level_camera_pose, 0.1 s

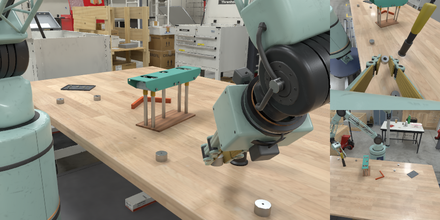R 115 288 614, -16 66 74, 98 0 21, 30. Base. Camera 371, 0 30 96, 100 0 0
R529572403484566574598500521030 B500500500

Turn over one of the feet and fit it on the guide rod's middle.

R530558404484567572598500521000
